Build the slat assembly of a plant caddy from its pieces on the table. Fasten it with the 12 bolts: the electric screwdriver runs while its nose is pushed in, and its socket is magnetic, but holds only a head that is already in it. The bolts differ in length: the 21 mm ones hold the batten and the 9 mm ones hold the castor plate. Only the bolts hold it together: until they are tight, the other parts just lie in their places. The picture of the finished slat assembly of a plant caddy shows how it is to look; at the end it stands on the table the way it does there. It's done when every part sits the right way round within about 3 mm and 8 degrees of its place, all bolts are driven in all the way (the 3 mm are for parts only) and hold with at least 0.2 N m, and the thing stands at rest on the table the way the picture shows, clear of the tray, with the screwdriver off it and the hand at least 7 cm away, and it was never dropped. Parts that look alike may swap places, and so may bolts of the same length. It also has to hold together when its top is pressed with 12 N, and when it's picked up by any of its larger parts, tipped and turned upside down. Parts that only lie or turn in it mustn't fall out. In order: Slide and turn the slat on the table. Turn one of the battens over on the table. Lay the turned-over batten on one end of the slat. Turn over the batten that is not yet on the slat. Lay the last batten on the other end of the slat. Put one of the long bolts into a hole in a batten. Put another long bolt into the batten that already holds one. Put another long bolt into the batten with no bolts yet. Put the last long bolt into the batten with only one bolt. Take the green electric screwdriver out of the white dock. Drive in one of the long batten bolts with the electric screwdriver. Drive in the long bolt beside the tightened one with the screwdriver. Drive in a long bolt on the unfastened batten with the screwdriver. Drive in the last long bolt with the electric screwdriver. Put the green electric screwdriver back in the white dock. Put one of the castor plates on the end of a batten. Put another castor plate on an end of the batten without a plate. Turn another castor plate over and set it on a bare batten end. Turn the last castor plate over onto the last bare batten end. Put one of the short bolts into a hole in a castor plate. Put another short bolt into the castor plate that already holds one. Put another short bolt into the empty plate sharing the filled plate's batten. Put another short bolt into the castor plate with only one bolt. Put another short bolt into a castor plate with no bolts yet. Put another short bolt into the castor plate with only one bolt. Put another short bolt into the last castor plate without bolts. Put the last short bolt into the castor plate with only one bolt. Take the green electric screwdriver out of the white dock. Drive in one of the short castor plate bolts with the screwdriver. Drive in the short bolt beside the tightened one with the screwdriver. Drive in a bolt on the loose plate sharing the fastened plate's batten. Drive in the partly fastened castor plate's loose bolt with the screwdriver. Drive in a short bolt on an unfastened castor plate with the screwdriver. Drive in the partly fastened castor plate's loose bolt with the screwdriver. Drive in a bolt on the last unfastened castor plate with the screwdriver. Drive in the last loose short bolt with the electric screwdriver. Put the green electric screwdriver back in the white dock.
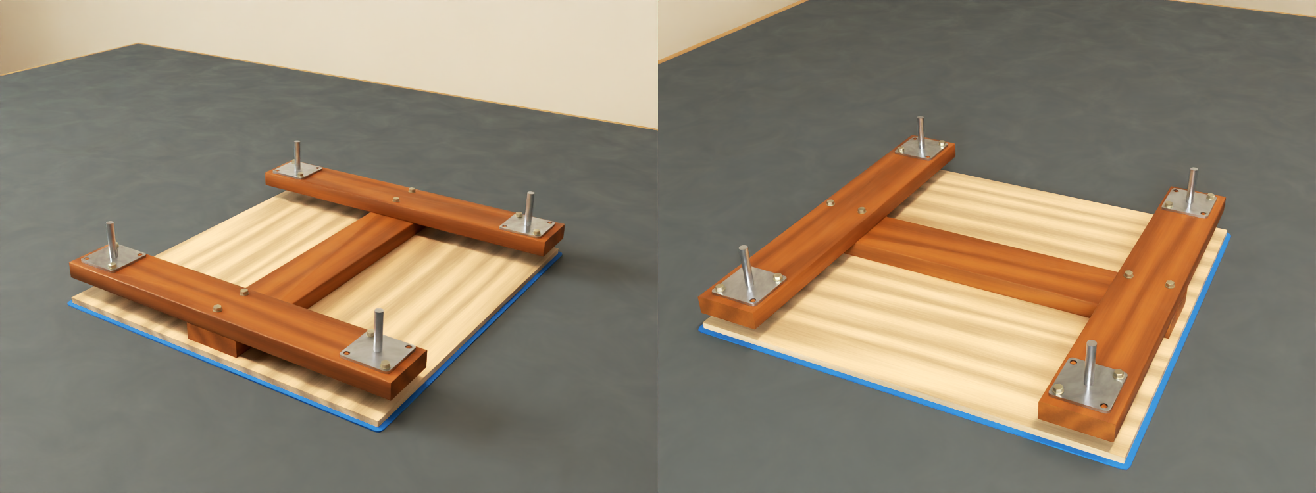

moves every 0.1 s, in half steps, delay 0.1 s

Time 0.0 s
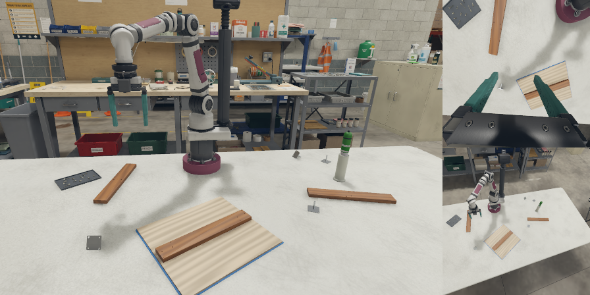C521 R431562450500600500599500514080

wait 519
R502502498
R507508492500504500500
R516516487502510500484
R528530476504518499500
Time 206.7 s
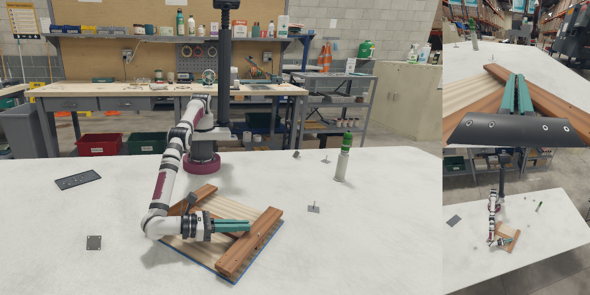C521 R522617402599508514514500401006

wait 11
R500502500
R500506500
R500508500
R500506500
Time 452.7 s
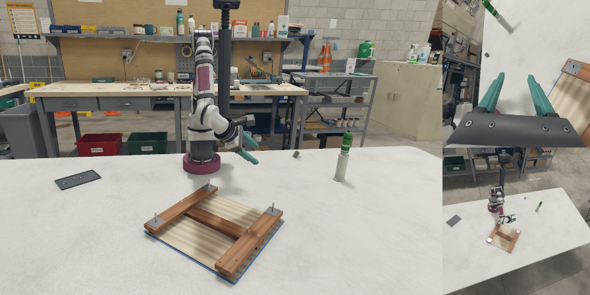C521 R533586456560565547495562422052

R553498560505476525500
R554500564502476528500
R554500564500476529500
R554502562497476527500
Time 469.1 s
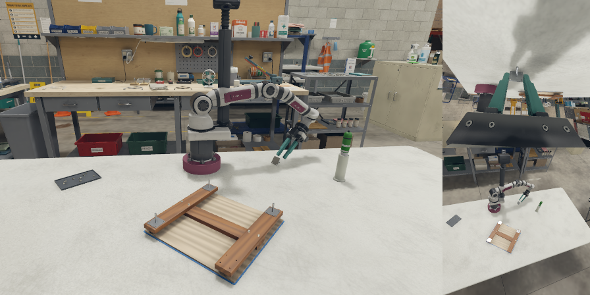C521 R573624539440570460556500417030

hold
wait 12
R498502498
R495506495500500500488
R490510492
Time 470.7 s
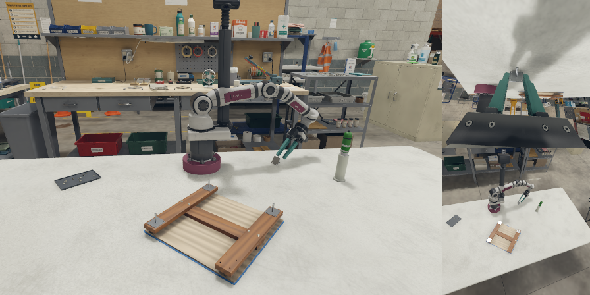C521 R573624538441570460556500417030

R488516490
R486516491
R486516491
R490512492
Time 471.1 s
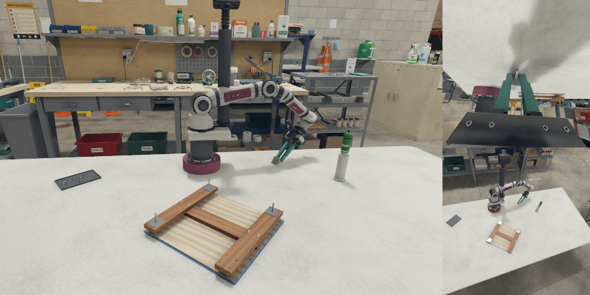C521 R569628536440570460556500417018

R495508495
R496504499
hold
R500500500
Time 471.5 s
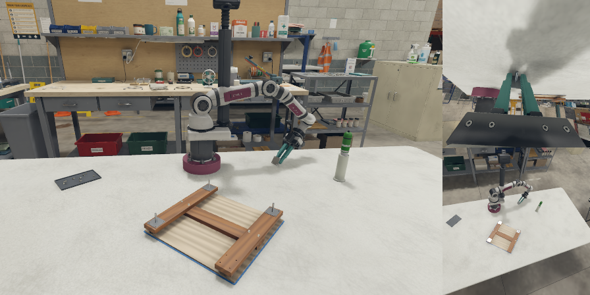C521 R568629535441570460556500417018

R502500500500500500482
hold
hold
hold
hold
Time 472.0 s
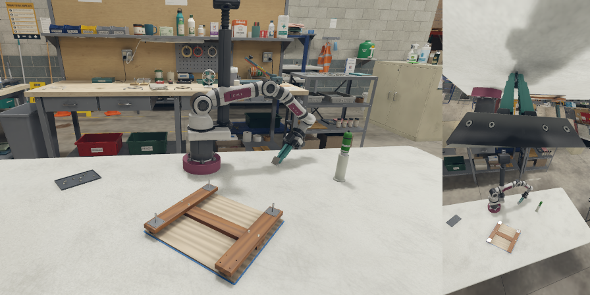C521 R569629535441570460556500417005

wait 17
R500498500
R500494500
R500488500
R501482496502502502500
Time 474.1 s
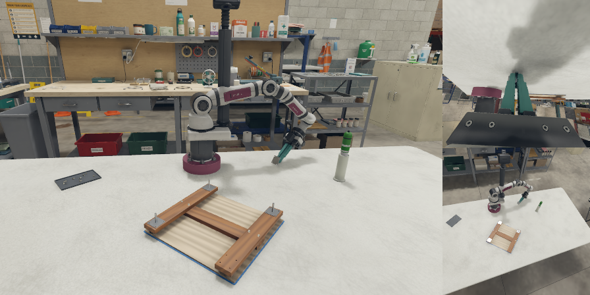C521 R569628535441570460556500417005

R502478491506504501500
R503480483511508502500
R501484475517512503500
R503488467523516503500
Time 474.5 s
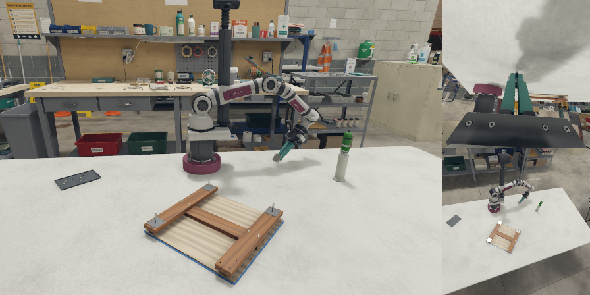C521 R569624533438572467552506415005

R502494459527518503500
R501496457529520502500
R501496457531520500500
R499498457530520498500
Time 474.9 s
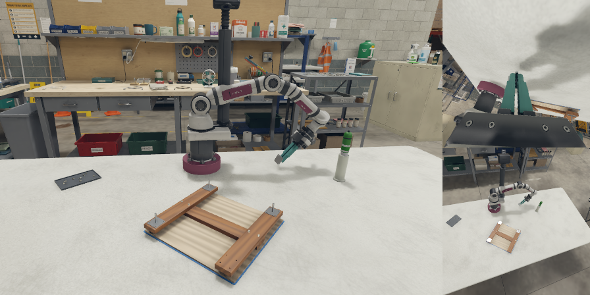C521 R569623524434575492539525412005

R495498458528522496500
R491496457527522494500
R489496457529522494500
R487496458529522494500
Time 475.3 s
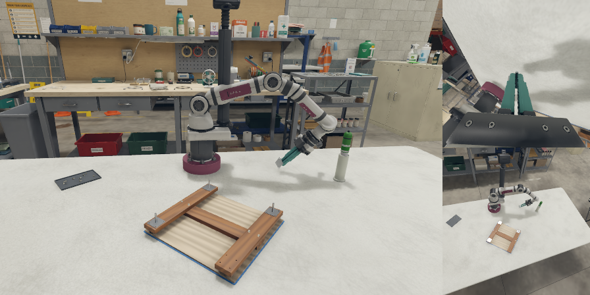C521 R568622515438576520526544414005

R487496460527522492500
R486496460525522491500
R482496461524522489500
R482494463524524487500
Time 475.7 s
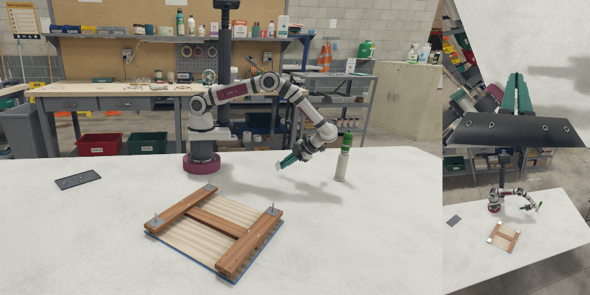C521 R565621506449573545516559421005

R482494463522526487500
R480494463522526487500
R480494465521524485500
R480496465519526484500
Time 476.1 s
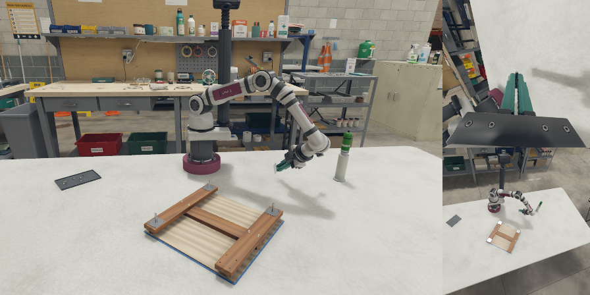C521 R561620497468568566508571430005

R480496465517526484500
R480494465515528483500
R480494463513528483500
R480494463513528483500
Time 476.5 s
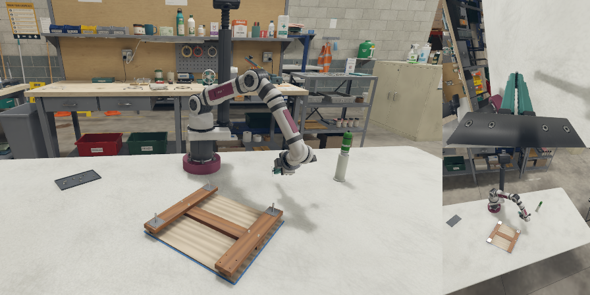C521 R557619490492562578504579438005

R480496463512528481500
R480496463508528482500
R480496465507530482500
R482494465506530480500
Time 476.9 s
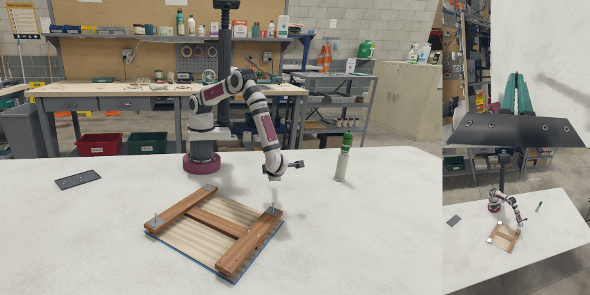C521 R552618480522554582503583445005

R482494463504530481500
R482496463502530481500
R482496463498532482500
R483494459496532482500
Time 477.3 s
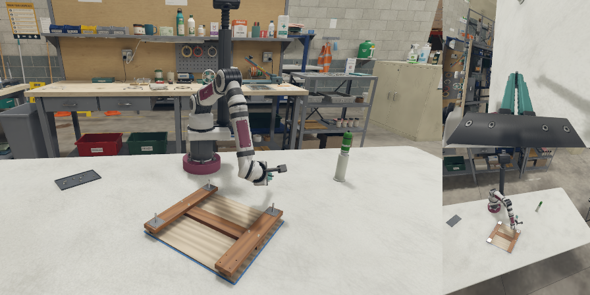C521 R548617473545547576503584446005

R482494455494530483500
R480496453494530483500
R479496449490530484500
R478496445487530484500
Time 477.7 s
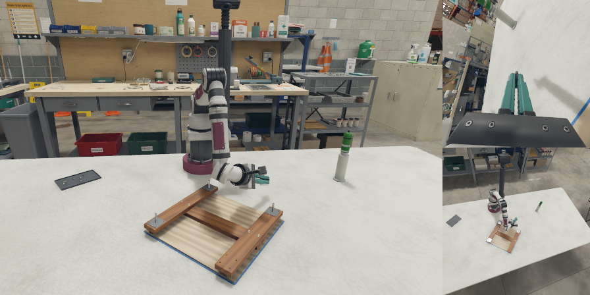C521 R544616463568543560500581442005

R479494439485530485500
R480494435483528487500
R480496433479528488500
R479498429475528489500
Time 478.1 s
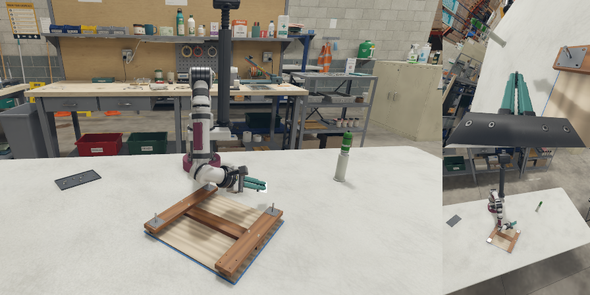C521 R539614447584540535494572431005

R478500423474526491500
R473498418474524493500
R468498417472524494500
R467498419471526496500
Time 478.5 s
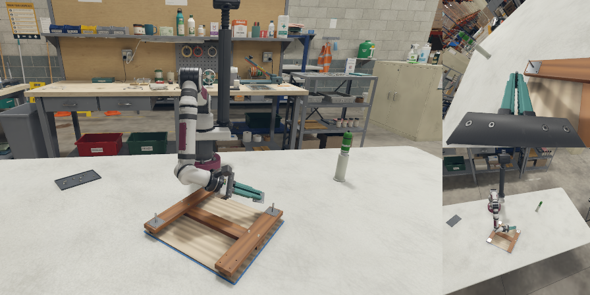C521 R533614430591539511485558420005

R465496419471524498500
R462496416469524500500
R460498414469524500500
R456496415470524502500
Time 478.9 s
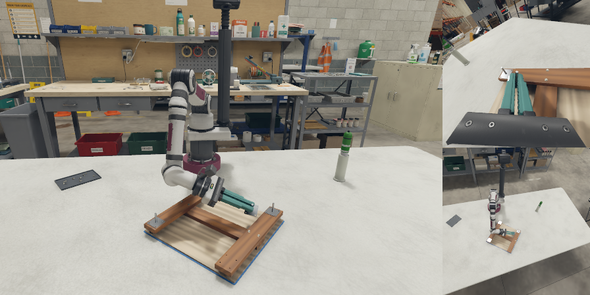C521 R525613414592538489472542414005

R449494415468522505500
R447494413468522505500
R446494415468522505500
R442494420471524506500
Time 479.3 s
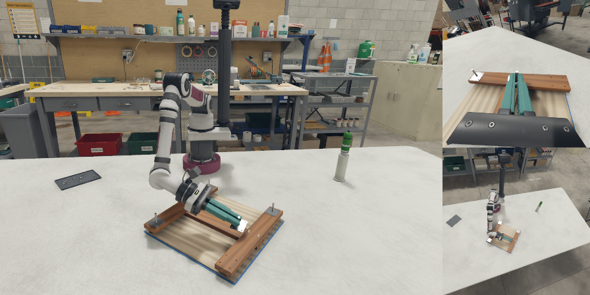C521 R514612396588535467458521412005

R444498428473522508500
R453508440477518507500
R466516456483514506500
R482520471491508504500
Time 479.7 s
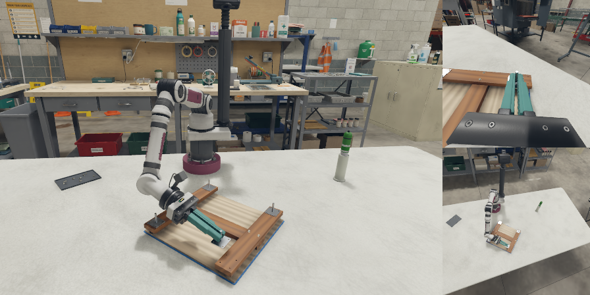C521 R503613382580531449446503416005

R492518483495504503500
R500514492
R504512497
R502506500
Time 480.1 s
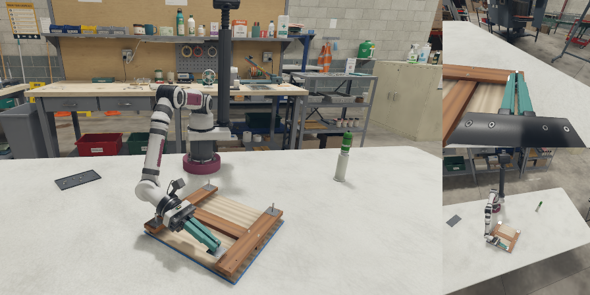C521 R501616379578531446443499418005

hold
hold
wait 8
R500500500502502500500
R502500500
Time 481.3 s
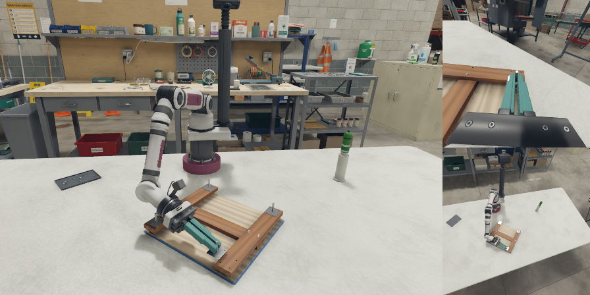C521 R501617379578531445443500418005

R507500494500500500500
R514502489
R523504483
R529504482
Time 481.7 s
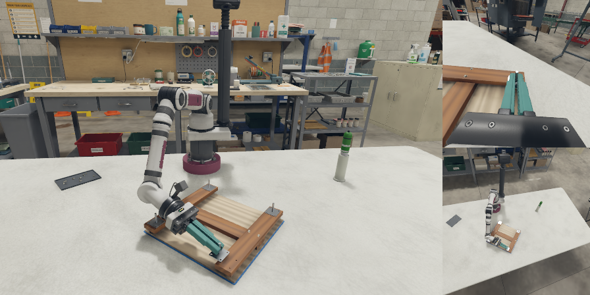C521 R503617377578531446443500418005

R523504485
R514504489
R507502494
R504504499
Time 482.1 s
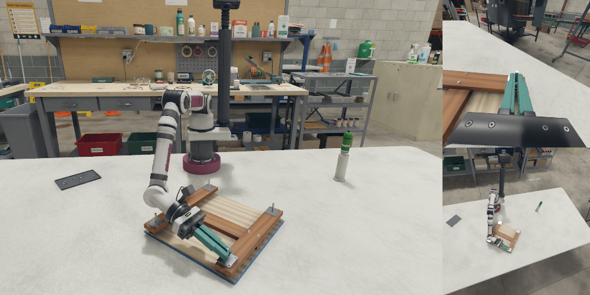C521 R508618374578531446443500418005

R502506500
R502506500
R502506500
R500506500
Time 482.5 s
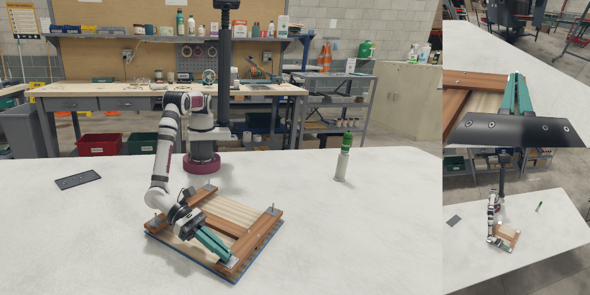C521 R508619374578531445443500418005

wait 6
R500502500500500500515
R500502500500500500513
hold
hold
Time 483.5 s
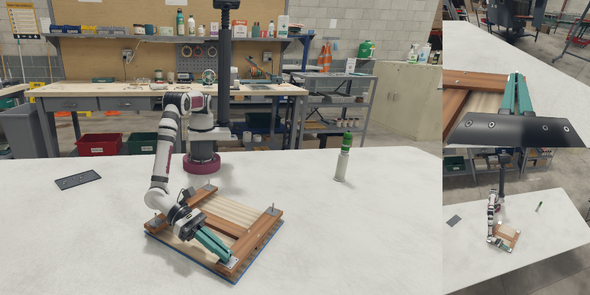C521 R508619374578531445443500418012

hold
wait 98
R498498500
R496496503
R493492506
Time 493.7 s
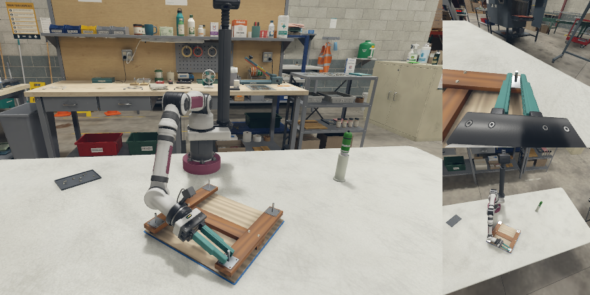C521 R508619374578531445443500418018

R489490508
R478486513502500502500
R463484520505500503500
R447484529509502502493
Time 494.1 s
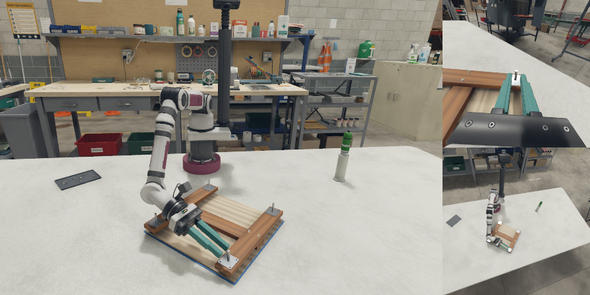C521 R503616377577532446442500418018

R433484541513506503500
R422484549515506505500
R415486554515506505500
R412486559516506507500
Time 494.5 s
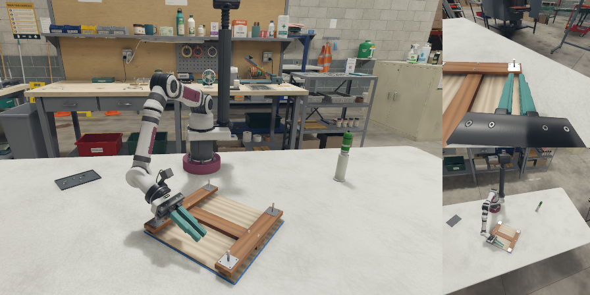C521 R489613385574539445439506421011

R413486561518506507500
R415486563518506507500
R420484566516506507500
R423484569516508509500
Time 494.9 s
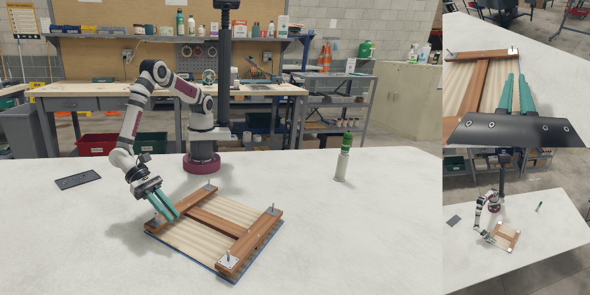C521 R470610399569549446434512426011

R425486571516506509500
R425488573517506511500
R426490575517506513500
R426492575517504513500
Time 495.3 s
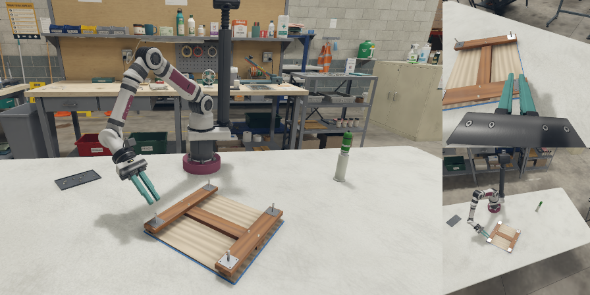C521 R454606415561559448428514432011

R426494575519504514500
R424496575520504516500
R422500578520502518500
R421504580521502520500
